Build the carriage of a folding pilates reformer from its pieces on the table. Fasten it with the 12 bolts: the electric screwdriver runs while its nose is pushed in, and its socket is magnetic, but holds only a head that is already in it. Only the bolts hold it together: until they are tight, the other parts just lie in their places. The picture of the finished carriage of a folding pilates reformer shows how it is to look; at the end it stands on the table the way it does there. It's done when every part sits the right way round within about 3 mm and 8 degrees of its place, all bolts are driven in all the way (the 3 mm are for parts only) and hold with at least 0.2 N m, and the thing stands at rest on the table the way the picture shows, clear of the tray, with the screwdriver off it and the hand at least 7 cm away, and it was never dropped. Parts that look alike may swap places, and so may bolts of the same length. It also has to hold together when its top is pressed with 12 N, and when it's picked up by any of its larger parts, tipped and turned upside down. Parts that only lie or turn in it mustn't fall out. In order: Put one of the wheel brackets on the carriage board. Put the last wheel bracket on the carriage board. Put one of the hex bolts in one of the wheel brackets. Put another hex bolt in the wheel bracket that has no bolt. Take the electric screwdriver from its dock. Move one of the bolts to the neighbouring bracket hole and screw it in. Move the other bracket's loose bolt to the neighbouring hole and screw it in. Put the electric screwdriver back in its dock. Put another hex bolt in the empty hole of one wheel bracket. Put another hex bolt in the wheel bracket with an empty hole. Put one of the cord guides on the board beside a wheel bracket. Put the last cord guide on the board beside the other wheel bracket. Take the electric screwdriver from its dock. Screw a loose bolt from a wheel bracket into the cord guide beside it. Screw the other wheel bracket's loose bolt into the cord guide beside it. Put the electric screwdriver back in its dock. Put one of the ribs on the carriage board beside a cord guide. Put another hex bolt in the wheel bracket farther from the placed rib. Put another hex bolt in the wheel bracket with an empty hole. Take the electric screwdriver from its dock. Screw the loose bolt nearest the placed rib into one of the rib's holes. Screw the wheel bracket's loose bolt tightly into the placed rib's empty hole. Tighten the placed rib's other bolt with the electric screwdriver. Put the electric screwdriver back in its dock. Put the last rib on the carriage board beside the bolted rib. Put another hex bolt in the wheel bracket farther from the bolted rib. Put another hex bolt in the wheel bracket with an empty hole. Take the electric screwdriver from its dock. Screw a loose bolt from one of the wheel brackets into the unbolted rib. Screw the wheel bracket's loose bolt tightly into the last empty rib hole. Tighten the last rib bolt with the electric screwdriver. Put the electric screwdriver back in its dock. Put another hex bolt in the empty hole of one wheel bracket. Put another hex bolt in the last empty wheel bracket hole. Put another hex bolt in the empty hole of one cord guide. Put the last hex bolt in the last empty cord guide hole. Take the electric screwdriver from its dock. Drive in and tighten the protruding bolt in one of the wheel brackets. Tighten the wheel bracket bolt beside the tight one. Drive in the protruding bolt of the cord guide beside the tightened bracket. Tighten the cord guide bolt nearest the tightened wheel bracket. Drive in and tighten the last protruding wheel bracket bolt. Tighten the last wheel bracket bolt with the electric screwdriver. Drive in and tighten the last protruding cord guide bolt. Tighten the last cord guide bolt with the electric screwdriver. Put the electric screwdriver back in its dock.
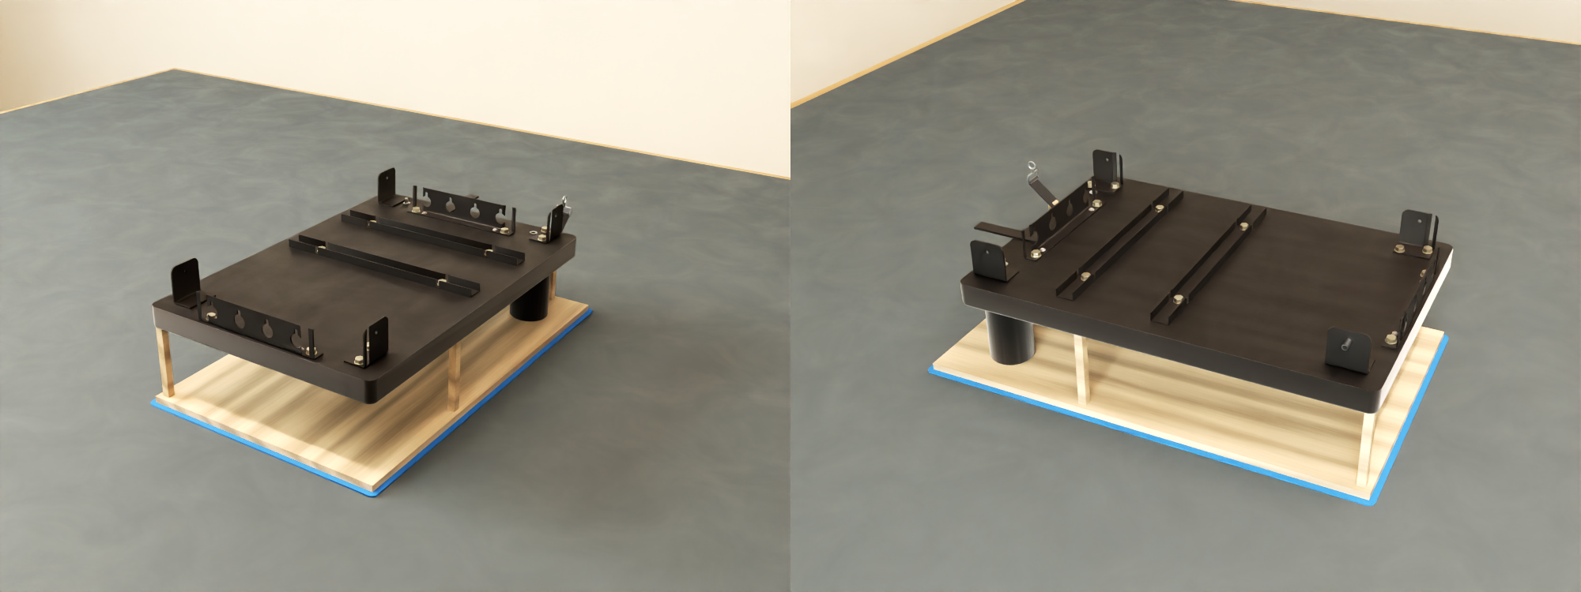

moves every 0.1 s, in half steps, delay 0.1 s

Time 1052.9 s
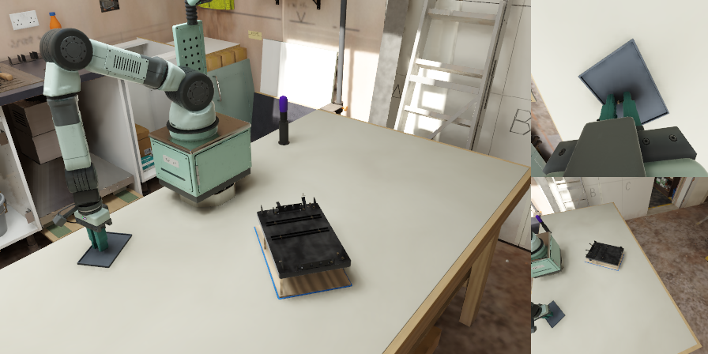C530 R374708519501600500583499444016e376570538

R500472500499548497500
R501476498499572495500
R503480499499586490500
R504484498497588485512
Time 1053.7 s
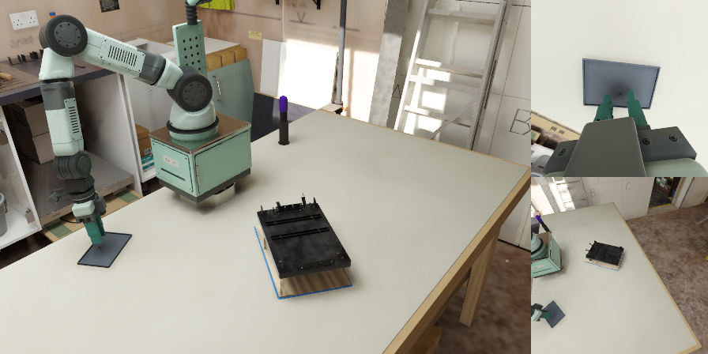C530 R375700518516598490486492401028e367567555

R502486497506586469500
R501486498508584466500
R502486497511582465500
R501488498515582462500
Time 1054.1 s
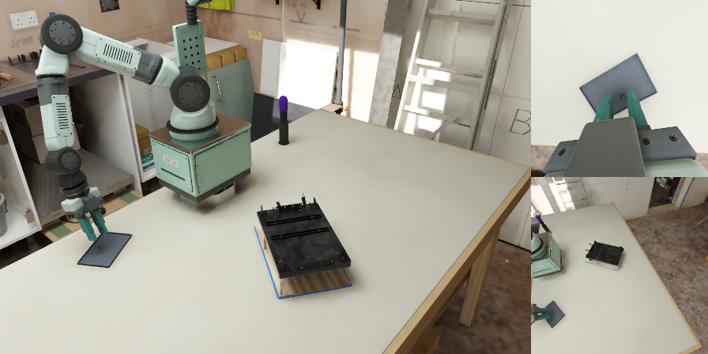C530 R375697518529594483437505422028e361570567

R500490500518582460500
R497492501519580458500
R496494500520576456500
R495498501524572454500
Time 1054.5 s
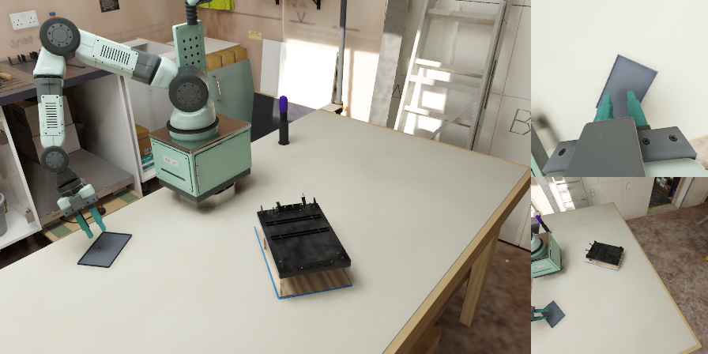C530 R375695518544585472410539479028e357574574

R496502502528570451500
R497504501530570451500
R498506499533566450500
R497506498535564446500
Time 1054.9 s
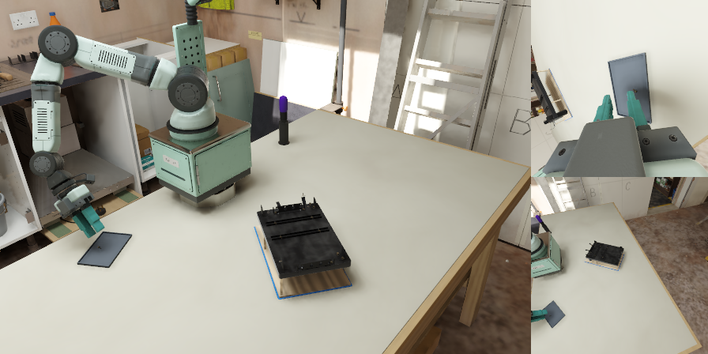C530 R374696518555576466428564526028e355580575

R497506501539562444500e486536497
R497506501542560443500
R500508500543556441500
R501508498543552441500
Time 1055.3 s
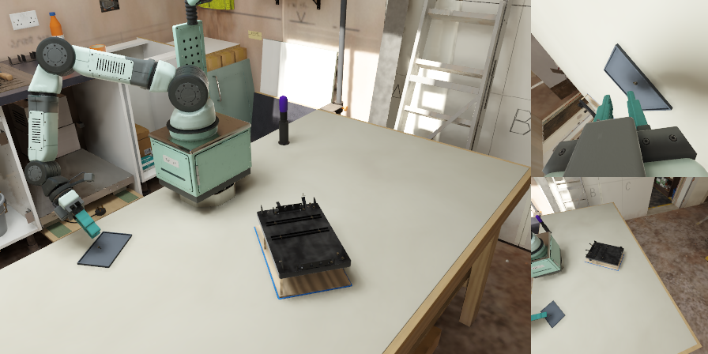C530 R374697518566563459477569569028e352588573

R501508498546548439500
R498508499547544437500
R500512500550542436500
R501514498553538436500
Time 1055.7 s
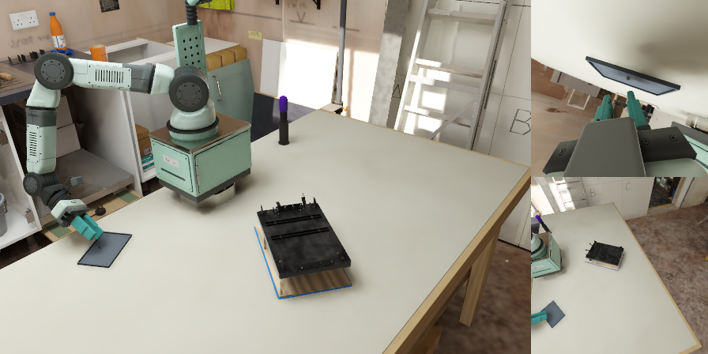C530 R374699518575546453530539587028e351597569

R504516498542530446500
R501518498526518466500
R500516500514508483500
hold
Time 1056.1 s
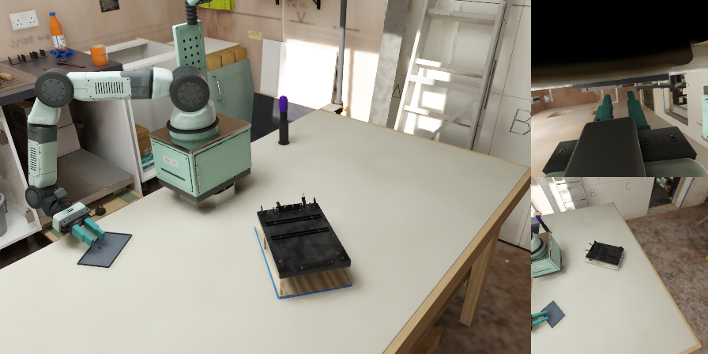C530 R374702518579534450553502585028e350606565

hold
hold
hold
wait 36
R500500500500502500484
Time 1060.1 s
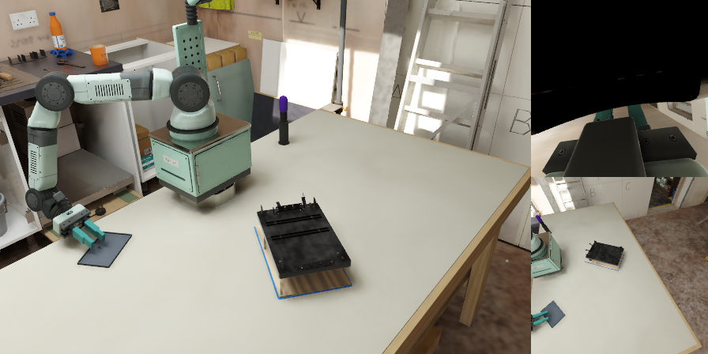C530 R374703518580534450553500585028e350606565

R500502500500504500500
R500506500500504500500
R500508500
R500508500500502500500
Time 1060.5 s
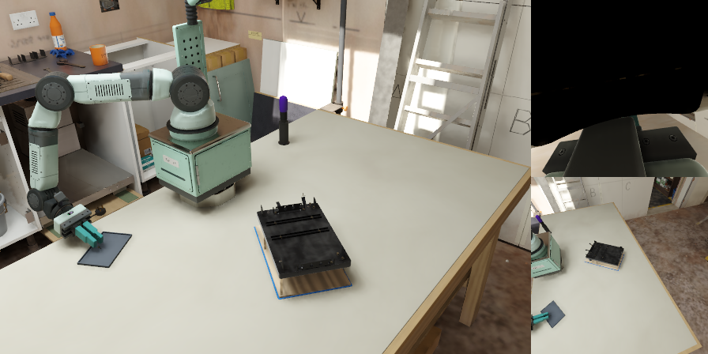C530 R374704518578534448555500583012e350607566

R500508500
R500508500
R500506500
R500504500
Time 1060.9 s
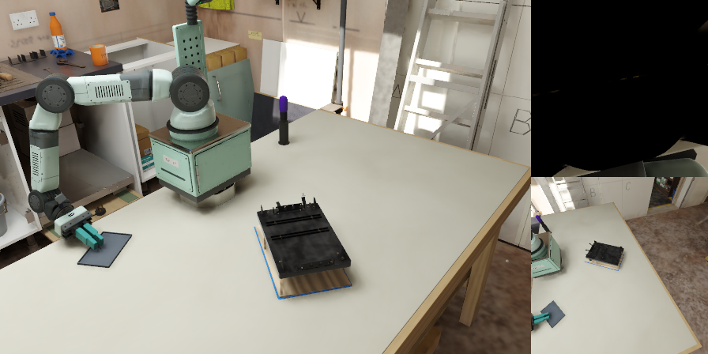C530 R374705518578534448556500583012e350608566

R500504500
hold
hold
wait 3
Re504496481
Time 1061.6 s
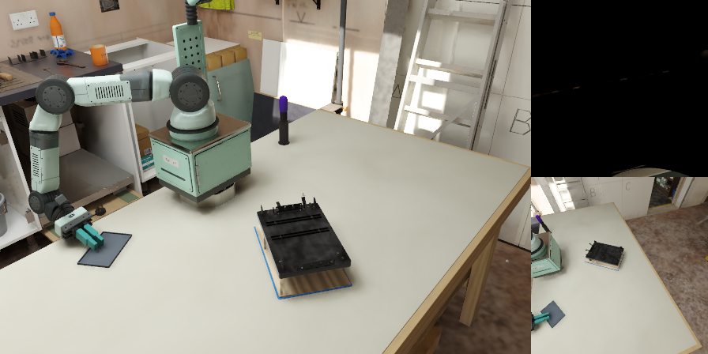C530 R374706518578534448556500583012e350609566

hold
hold
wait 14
R500500500500500500488
hold
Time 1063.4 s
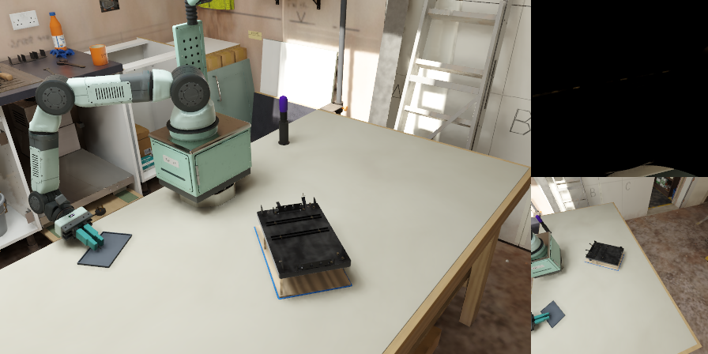C530 R374706518578534448556500583012e350608564

hold
hold
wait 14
R500490500
R501472498502500501500
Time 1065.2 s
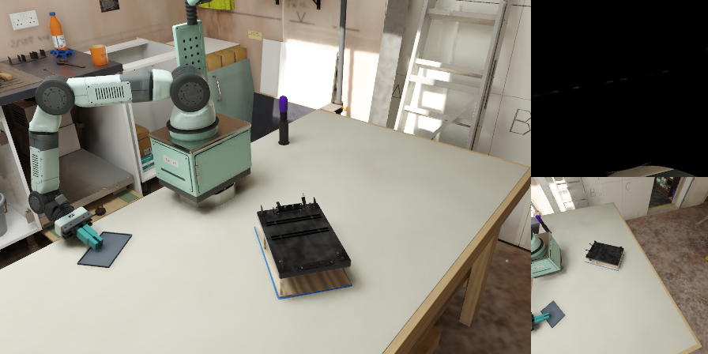C530 R374705518578534448556500583006e350608564

R514452496504500505500
R534438489506500510500
R558436480508500514500
R575444469512500519500
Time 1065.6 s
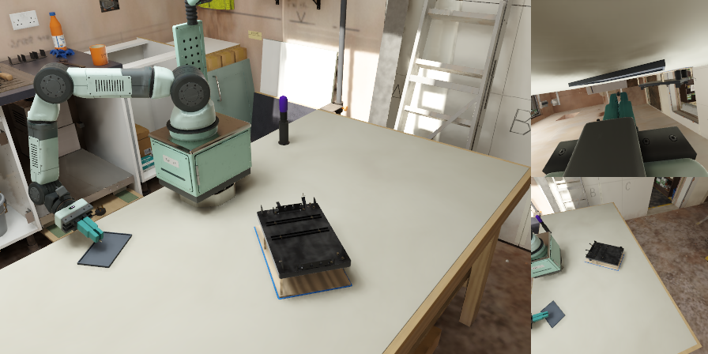C530 R381694516575541449556500583006e354591562

R587454464515500522500
R591462462516500525500
R591468462517500526500
R592470460519500527500
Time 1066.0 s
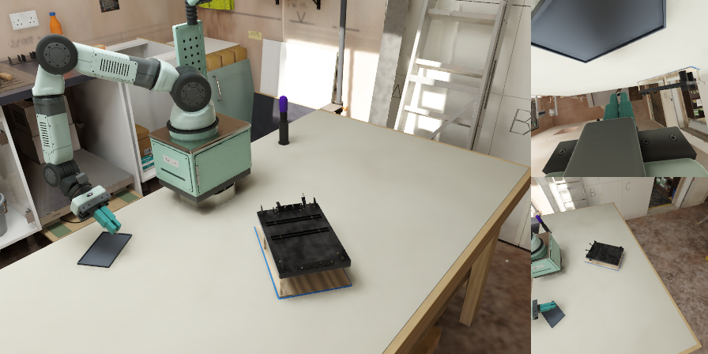C530 R397686509568556453556501583006e366571553

R590474459518500529500e572424463
R591474457519500531500
R590476459515494534500
R591476457509484540500
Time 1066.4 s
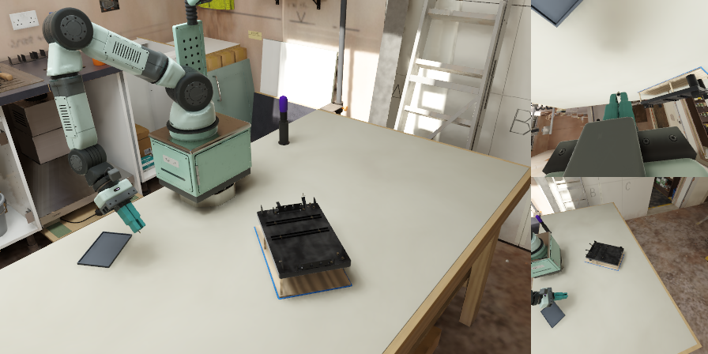C530 R416680500553575462556503583006e382556545

R590478459502468545500
R592480460497450549500
R585484463495442545500e629462451
R577486466493440540500
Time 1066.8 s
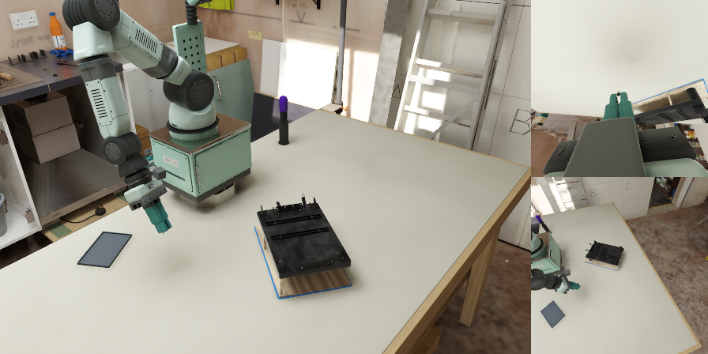C530 R435676492535590474528517595006e406547535

R566486469494442535500e647474469
R567486471496440532500e644482481
R570488473497436533500e635492489
R575492474498430531500
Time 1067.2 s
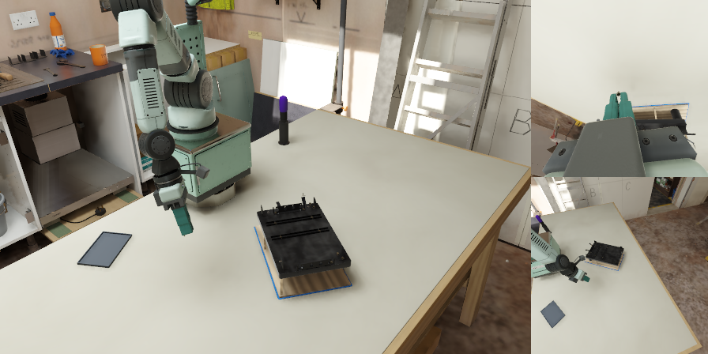C530 R450673486520596482480522595006e436543531

R578492473499424530500
R587492473502416529500
R590494475503416527500
R594496476502414522500
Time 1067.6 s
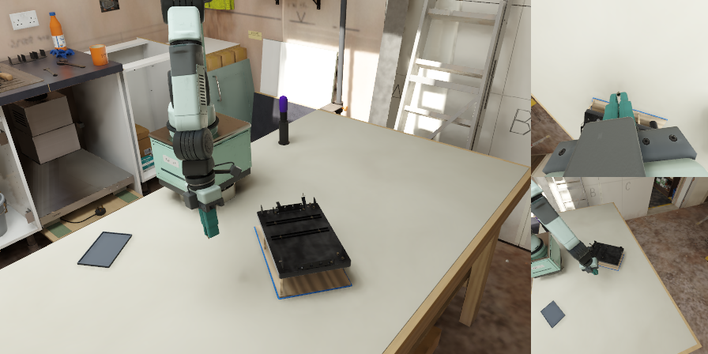C530 R466672481507599489429513569006e459545531

R602500475500412516500
R606504475499416511500
R602512478499426506500
R593520479498438503500
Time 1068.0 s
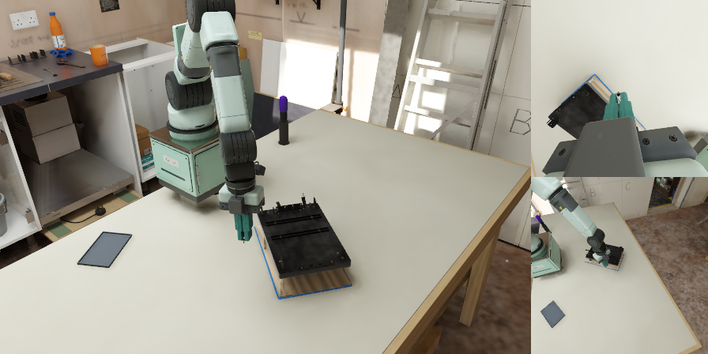C530 R487672476501600492401503515006e470551529

R577528482499448502500
R554532487499464502500
R532536493499478502500
R514530496500488500500
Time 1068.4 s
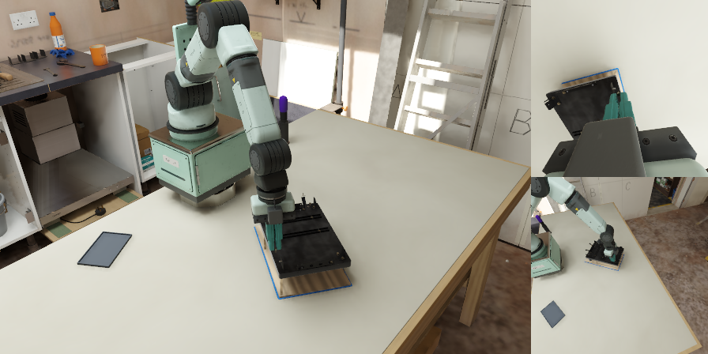C530 R502678472502600492402500482006e476559525

hold
R500504500
hold
hold
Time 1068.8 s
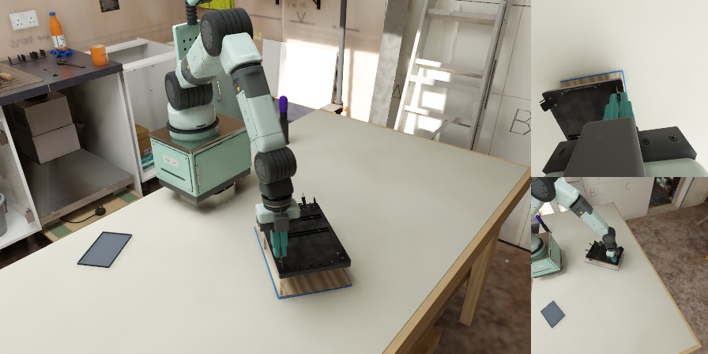C530 R503681472502600492402501479006e476560524

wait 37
R509500500
R520500502
R534502505
R543504506
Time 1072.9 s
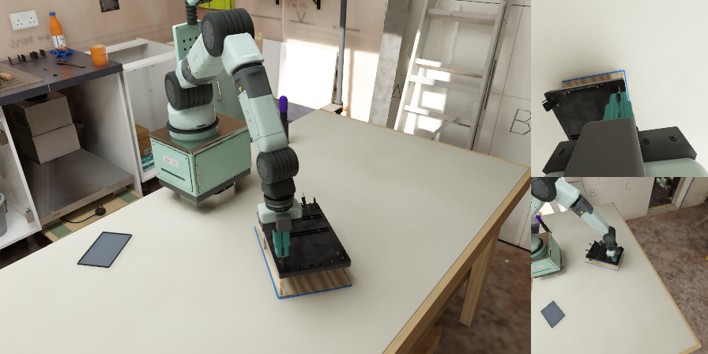C530 R505681473502600492402501479006e478561524

R541512505
R531526502
R517532498
R507528495
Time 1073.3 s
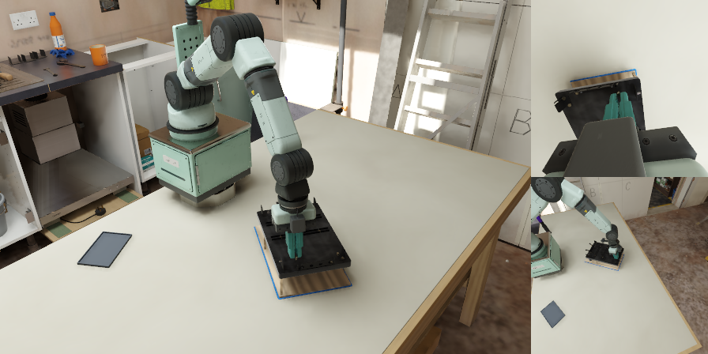C530 R513685473502600492402501479006e483566524

R500520496
R499512497
R500506500
R500504500
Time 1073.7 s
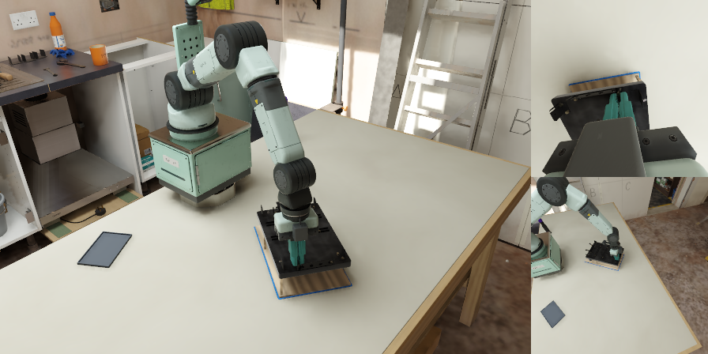C530 R513688473502600492402501479006e484568522

hold
R500504500
R500502500
hold
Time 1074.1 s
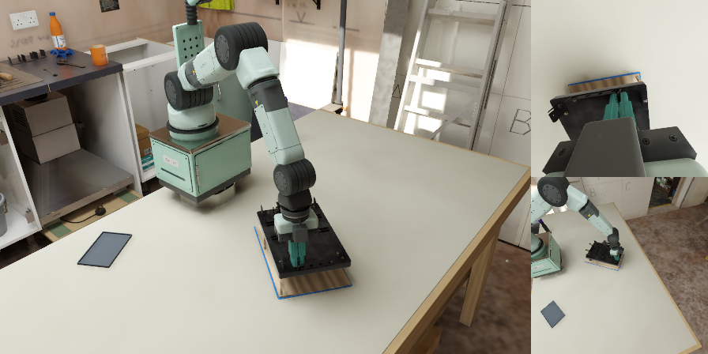C530 R513689473502600492402501479006e484569522

hold
hold
hold
hold
hold
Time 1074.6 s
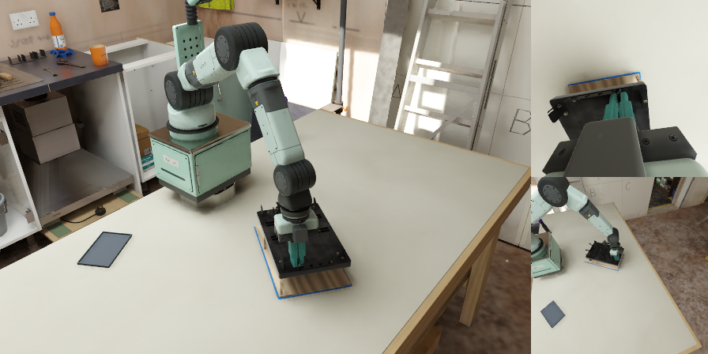C530 R513689473502600492402501479006e484568522

hold
R500502500
hold
hold
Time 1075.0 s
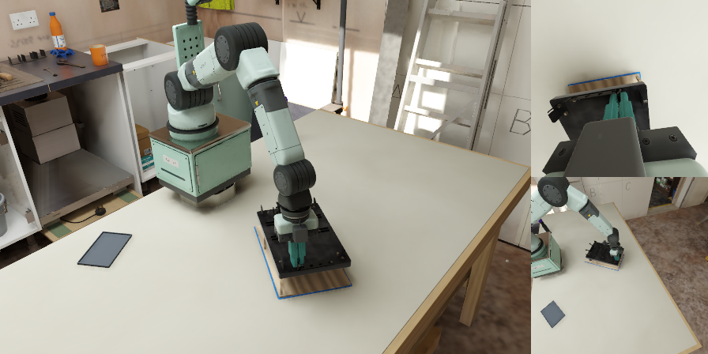C530 R513689473502600492402501479006e484569522

hold
hold
hold
hold
